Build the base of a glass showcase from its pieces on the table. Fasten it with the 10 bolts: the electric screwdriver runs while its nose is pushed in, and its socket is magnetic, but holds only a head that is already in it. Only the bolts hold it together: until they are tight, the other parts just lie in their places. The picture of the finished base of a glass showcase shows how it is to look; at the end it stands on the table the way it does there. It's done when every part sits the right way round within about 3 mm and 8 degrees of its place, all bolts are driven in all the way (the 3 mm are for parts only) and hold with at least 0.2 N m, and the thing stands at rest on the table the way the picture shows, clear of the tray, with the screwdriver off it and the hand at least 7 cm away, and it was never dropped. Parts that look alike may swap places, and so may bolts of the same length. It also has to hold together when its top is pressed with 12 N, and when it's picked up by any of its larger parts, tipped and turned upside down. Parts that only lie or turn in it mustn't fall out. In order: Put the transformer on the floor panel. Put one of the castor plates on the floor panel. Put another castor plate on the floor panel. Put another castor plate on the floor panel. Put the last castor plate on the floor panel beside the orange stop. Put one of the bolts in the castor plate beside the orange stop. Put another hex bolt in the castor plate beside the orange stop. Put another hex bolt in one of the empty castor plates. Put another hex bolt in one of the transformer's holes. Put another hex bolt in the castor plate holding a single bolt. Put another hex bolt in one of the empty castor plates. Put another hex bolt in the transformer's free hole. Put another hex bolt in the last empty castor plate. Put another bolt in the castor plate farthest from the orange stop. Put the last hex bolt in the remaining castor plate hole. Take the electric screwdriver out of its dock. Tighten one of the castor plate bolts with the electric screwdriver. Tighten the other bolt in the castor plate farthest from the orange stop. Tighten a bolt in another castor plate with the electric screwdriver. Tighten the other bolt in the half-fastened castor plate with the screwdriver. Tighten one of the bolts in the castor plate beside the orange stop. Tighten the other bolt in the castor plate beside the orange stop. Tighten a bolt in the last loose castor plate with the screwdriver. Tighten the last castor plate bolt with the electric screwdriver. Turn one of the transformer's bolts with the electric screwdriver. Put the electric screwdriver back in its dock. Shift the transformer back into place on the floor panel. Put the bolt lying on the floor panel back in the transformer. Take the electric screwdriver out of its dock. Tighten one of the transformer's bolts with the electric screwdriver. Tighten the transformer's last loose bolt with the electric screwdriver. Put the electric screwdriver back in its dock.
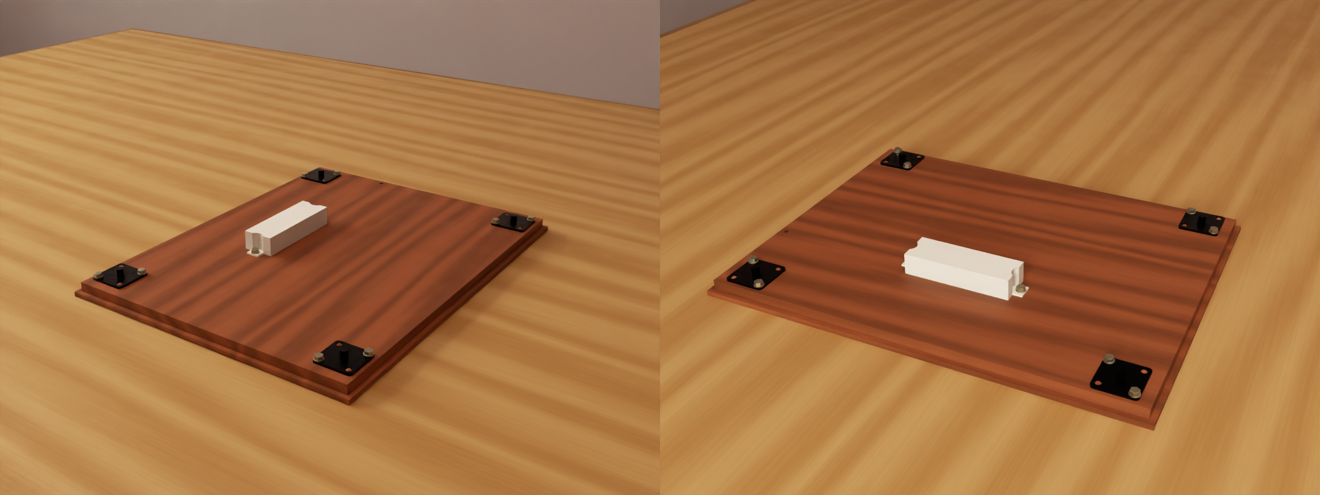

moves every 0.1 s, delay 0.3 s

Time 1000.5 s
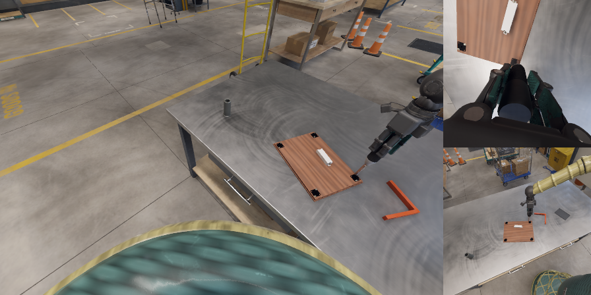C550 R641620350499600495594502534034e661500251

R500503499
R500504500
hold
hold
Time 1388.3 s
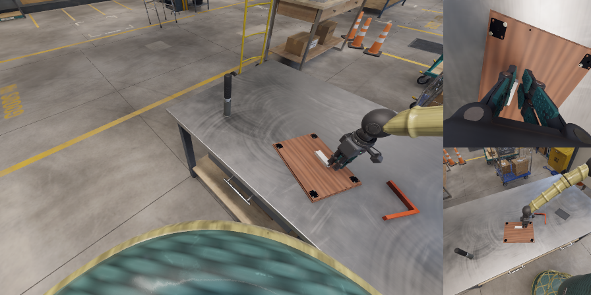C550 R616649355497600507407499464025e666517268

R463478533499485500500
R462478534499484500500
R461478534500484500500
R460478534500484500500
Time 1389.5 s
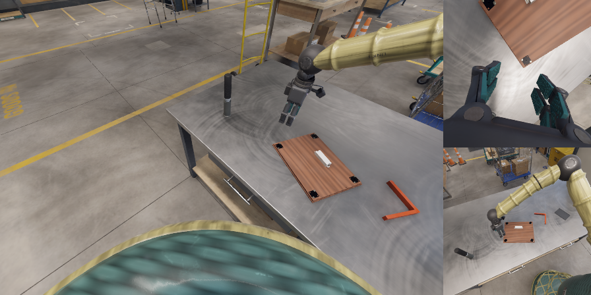C550 R569622398496600502450500414070e636511307

R461478532501485500500
R462478531501485500500e466502523
R462478531500484499500
R461477532500484499500
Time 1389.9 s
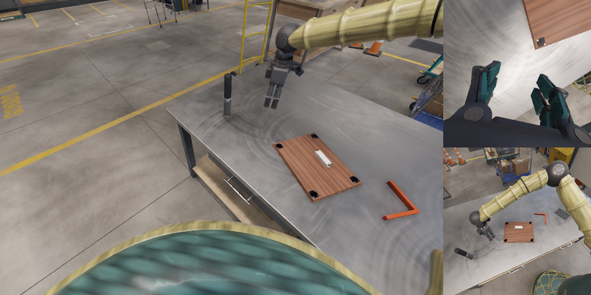C550 R552612412497600500472499404070e623513320

R462479532501485499500
R463479532501485499500
R463479532501484499500
R462482532501484499500
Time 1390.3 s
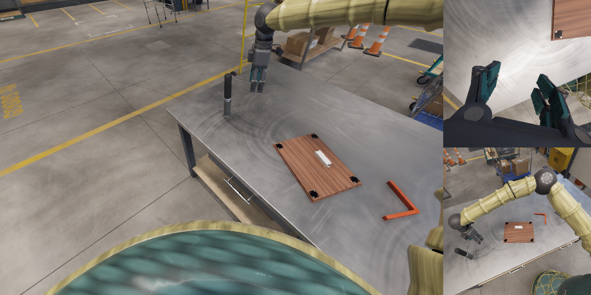C550 R536602426498600499495499400070e607515330

R464486530501486500500
R468491527501487500500
R476501521501490499500
R483510514501493499500
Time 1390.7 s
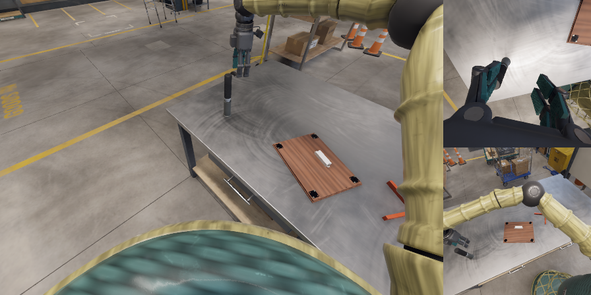C550 R519594440499600499519499402070e588521340

R491515508e488508505
R497515504501499500500
R499510501
R499506500
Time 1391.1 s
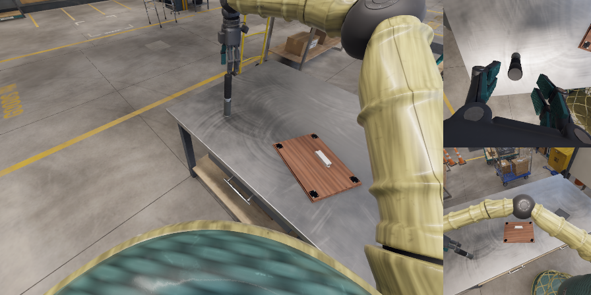C550 R510595448500600499532499405070e573528346

R499502500
hold
hold
hold
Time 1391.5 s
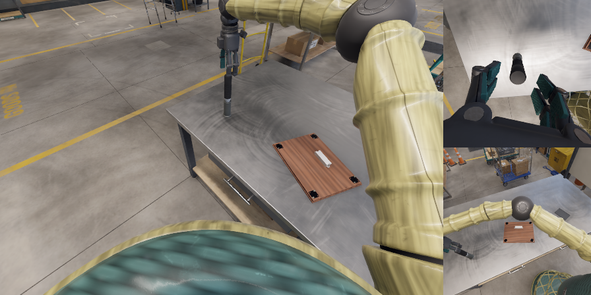C550 R509599449500600500533500405070e572530347

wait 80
R499502499
R499507499
R499514498
R500519498
R500523499
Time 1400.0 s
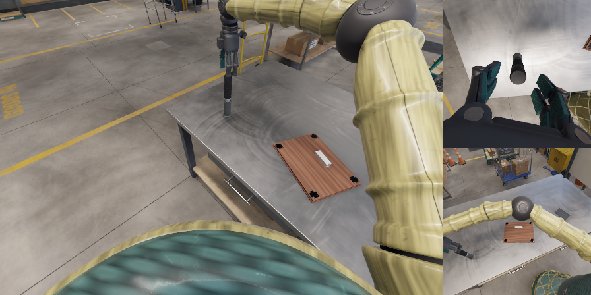C550 R509600449500600500533500405070e572530347

R501525500
R500525500
R500524500
R499523500
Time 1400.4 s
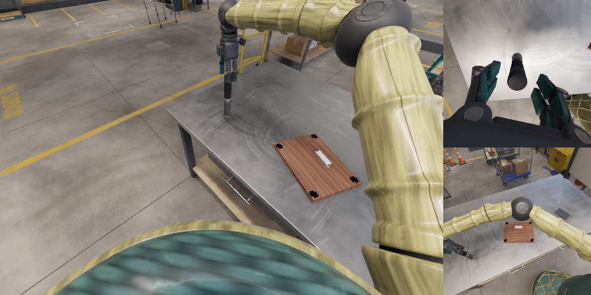C550 R509607448500600500533500405070e573533348

R499519500
R500512499
R500505500
R500500500
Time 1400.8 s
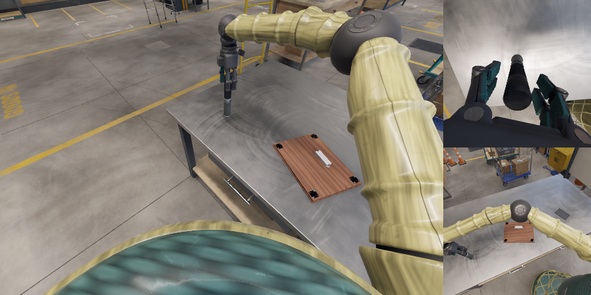C550 R509618448500600500533500405070e573538349

hold
hold
R500500500501500500460
R500500500501500500460
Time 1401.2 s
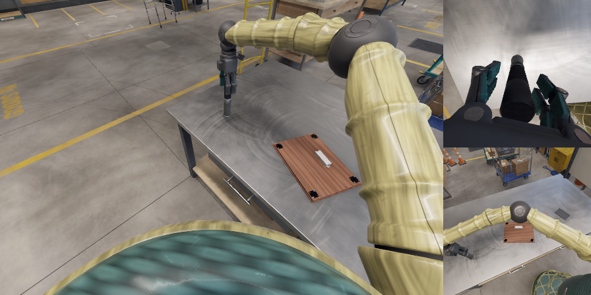C550 R509622448500600500533500405070e574540350

R500499500500500500460
R500499500500500500460
R499500500500500500490
R500500499500500500490
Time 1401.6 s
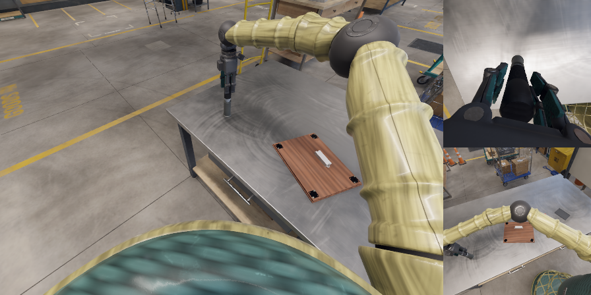C550 R509622448500600501533501405035e574540350

R500500499500500500490
hold
hold
hold
hold
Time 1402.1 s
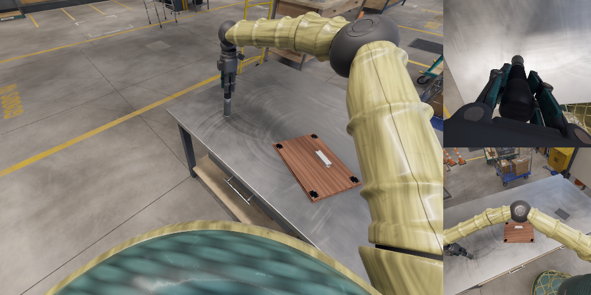C550 R509622448500600501533501405034e574539350

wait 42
R500497500
R500493500
R500481500e497490497
R500466500
R500456499
R500453498
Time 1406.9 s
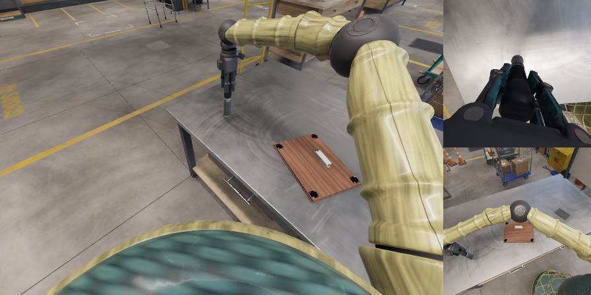C550 R509620448500600500533500405034e574539349

R501453500
R500453502
R500462499500501500500e494484495
R503474496500503500500
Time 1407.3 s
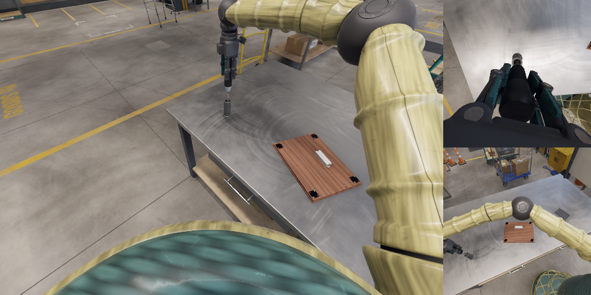C550 R509602448500600501533501405034e573531347

R510488491500508500500
R518498486500514500500
R525503479500521500500
R530504472499526500500e536478482
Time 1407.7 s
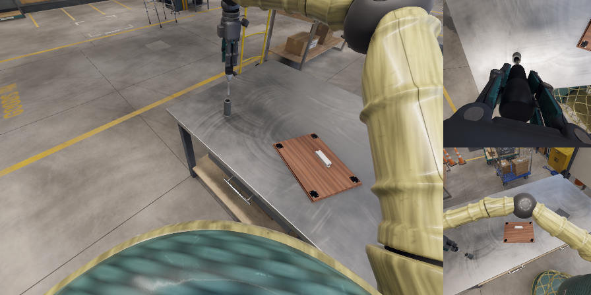C550 R510588447500600501529501404034e572524345

R535503469499529500500
R537504467500531500500
R537505467500532500500
R538504466499532500500e533477472
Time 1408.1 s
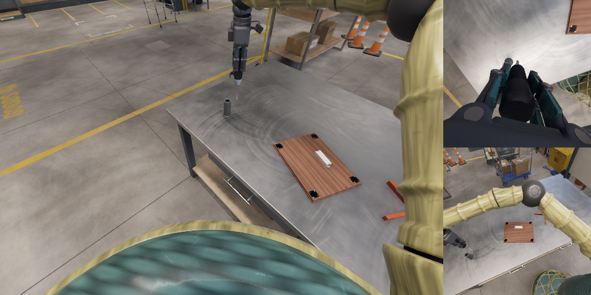C550 R521591437500600501496501400034e585517339

R537504467499531500500
R537505469499531500500
R537506470499532500500e524481473
R539506470500532500500
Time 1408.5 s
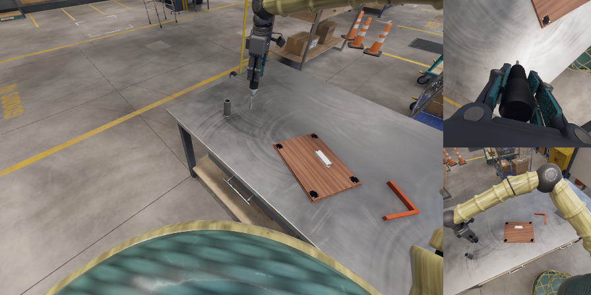C550 R538593423500600501450501413034e601507328

R538505469500531500500
R537504468499531500500
R537506468499532500500e516481470
R536507468499532500500
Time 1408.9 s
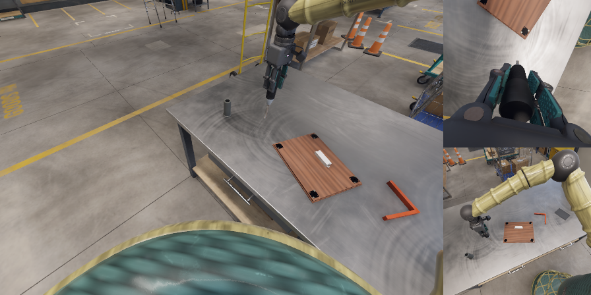C550 R554597410500600501416500446034e613499315

R535506468500531499500
R536506469500531499500
R537506470499531500500
R537505470499531500500
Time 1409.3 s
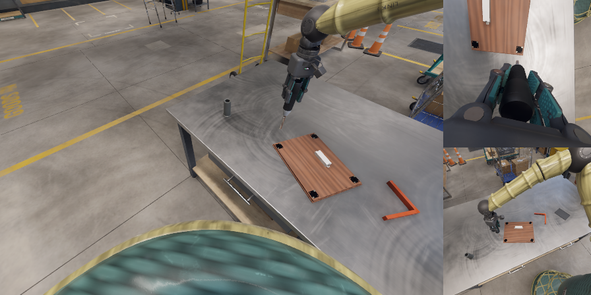C550 R570600396499600500400499491034e621491302

R537505469499531499500e505484472
R536506468499532499500
R535506469500532499500
R535507469500531500500
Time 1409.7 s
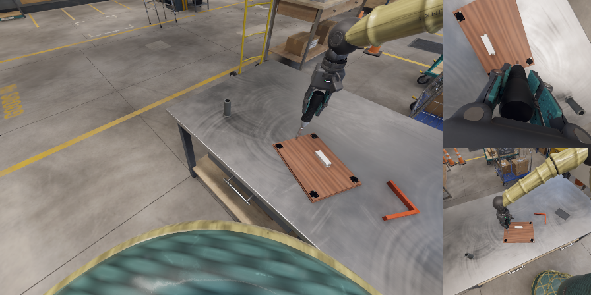C550 R586604383499600500407499537034e627486289

R535509469500530500500e499487477
R533512471499529499500
R527512475499525499500
R521511481499519499500
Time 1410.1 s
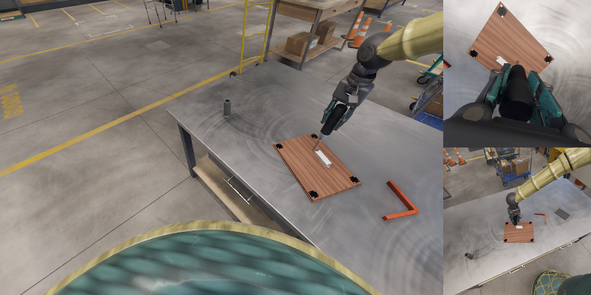C550 R602608369499600500434499576034e630480277

R514508487500512500500
R507503494500506500500
R502499498
R500498499499501499500
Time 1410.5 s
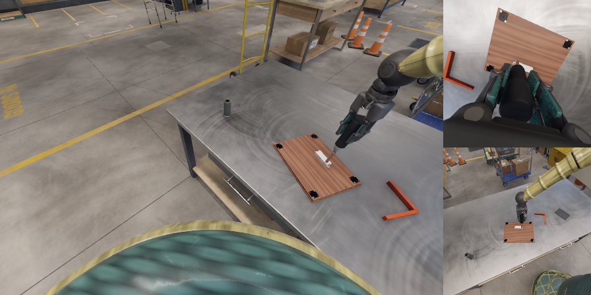C550 R613614359499600500464500593034e629476271

hold
R499499500500500500500
hold
hold
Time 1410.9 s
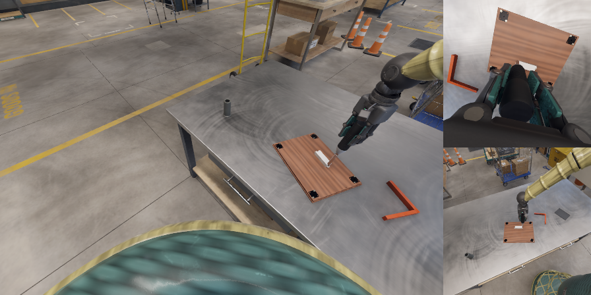C550 R615614358500600499468500595034e629476270

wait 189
R500498500
R502498500
R504498500
R504499501
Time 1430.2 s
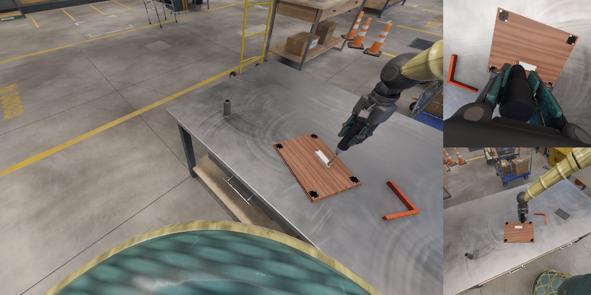C550 R615614359499600499467500595034e629476271

R504499501
R504500500
R502501500
R501502500
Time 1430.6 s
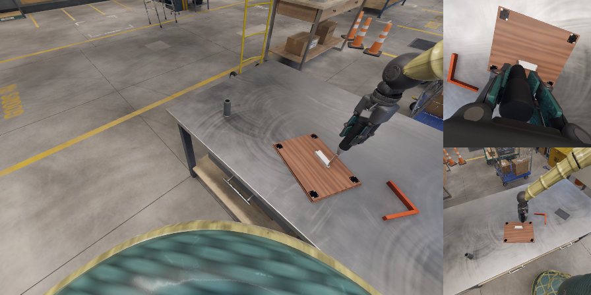C550 R616614359499600499467500595034e629476270

R500503500
R499503500
R499503500
R499502500
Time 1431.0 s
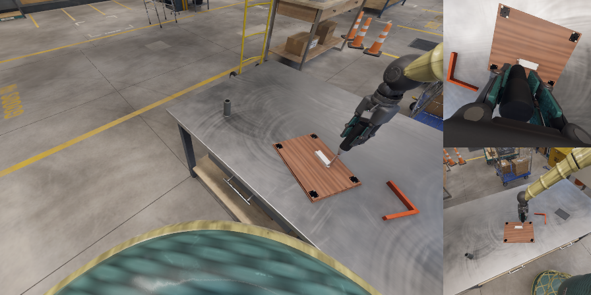C550 R617616359499600500467500595034e630477271

R499500501
R499500501
R499500501
R499500500
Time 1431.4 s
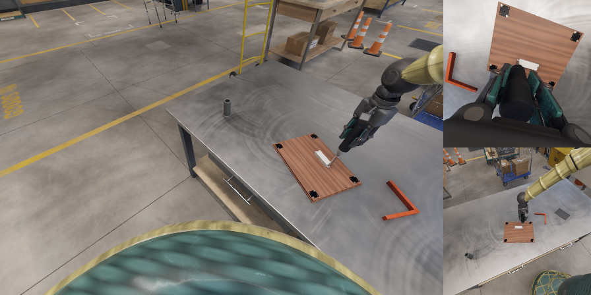C550 R617617359499600499467500595034e630478272

R499500500
R499500500
R500500500
R500500499
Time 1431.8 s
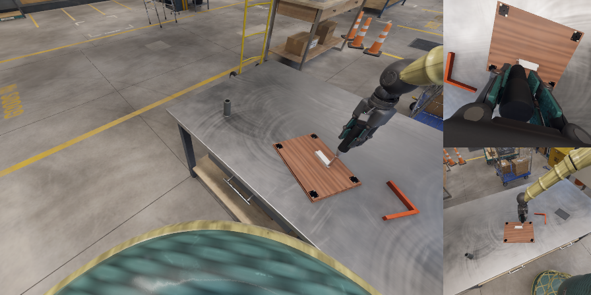C550 R617618359499600499467500595034e630478273

R500500498
R501500497
hold
R501500498
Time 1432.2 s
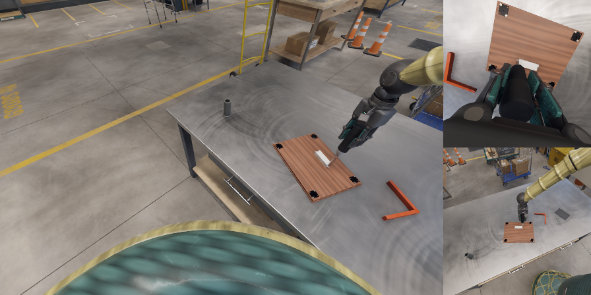C550 R617618359499600500467500595034e631478273

hold
hold
R500500499
hold
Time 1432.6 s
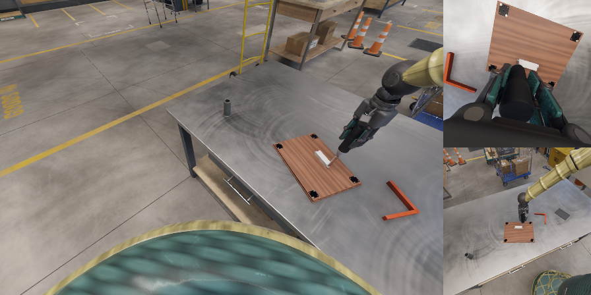C550 R618618359499600501467499595034e631478271

R500499500
hold
R499497500
R499497500
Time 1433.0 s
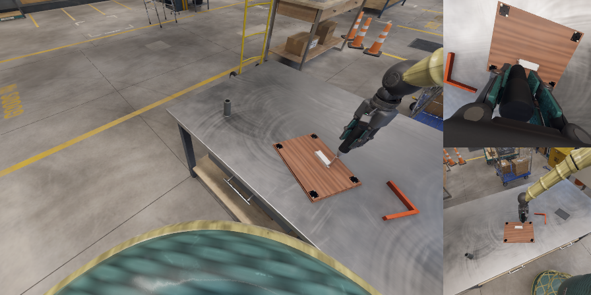C550 R618618358499600500467499595034e631478271

R499496500
R499496501
R499497502
R499498502
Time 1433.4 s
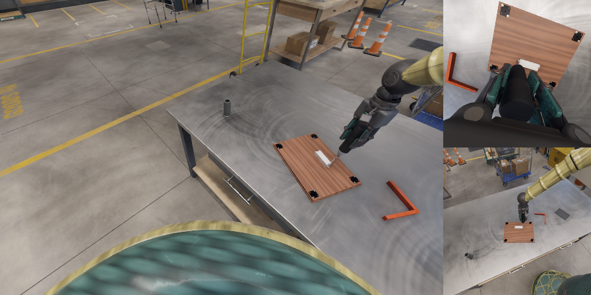C550 R618618358499600499467500595034e631478272

R499498502
hold
hold
hold
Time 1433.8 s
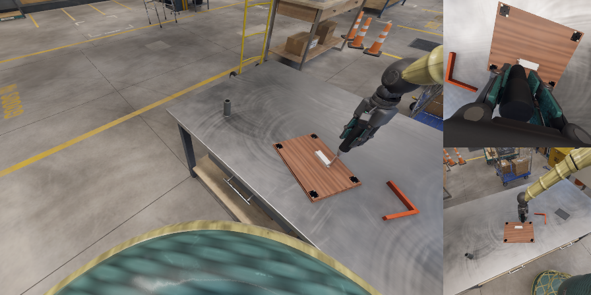C550 R617617359499600499467500595034e630478272

hold
hold
hold
hold
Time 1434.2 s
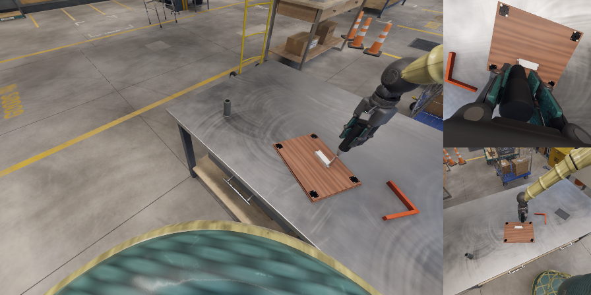C550 R617617359499600499467500595034e630478272

hold
hold
hold
hold
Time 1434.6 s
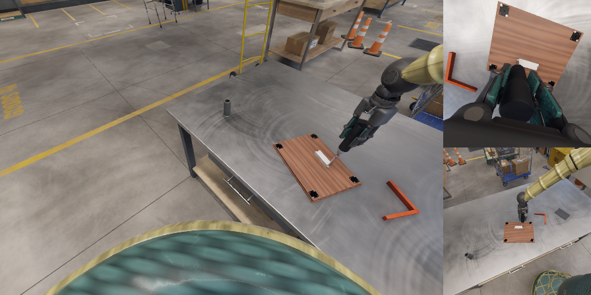C550 R617617359499600499467500595034e630478272

hold
hold
hold
hold
hold
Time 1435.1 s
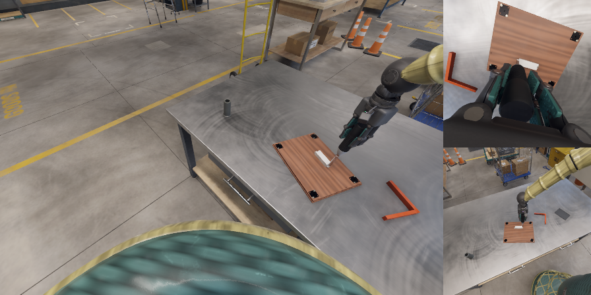C550 R617617359499600499467500595034e630478272

hold
hold
hold
hold
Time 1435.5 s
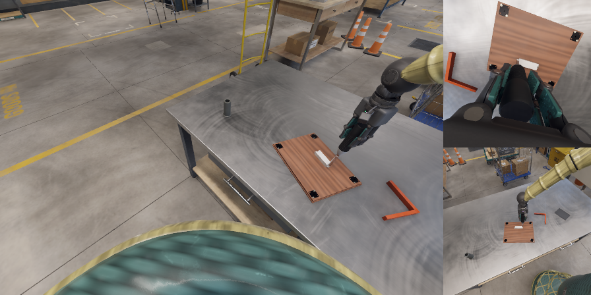C550 R617617359499600499467500595034e630478272

hold
hold
hold
hold
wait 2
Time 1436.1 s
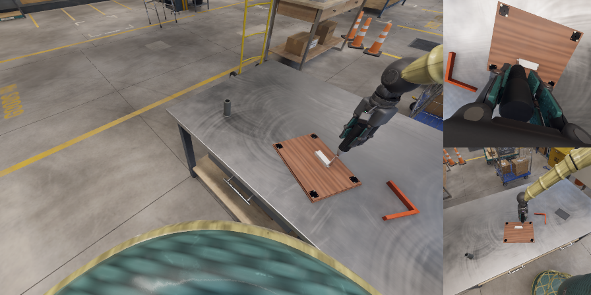C550 R617617359499600499467500595034e630478272

hold
hold
hold
hold
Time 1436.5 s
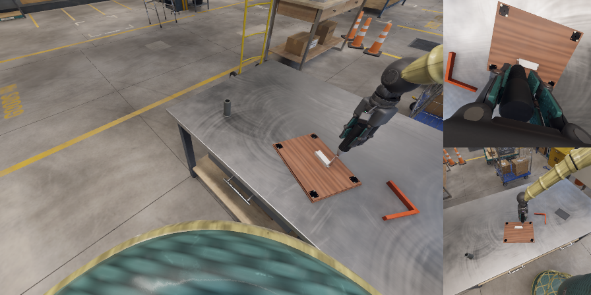C550 R617617359499600499467500595034e630478272

hold
hold
hold
hold
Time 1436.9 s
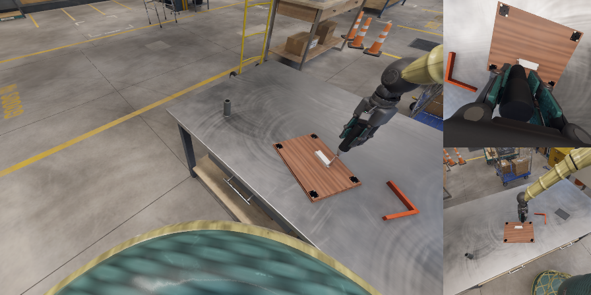C550 R617617359499600499467500595034e630478272

hold
hold
hold
hold
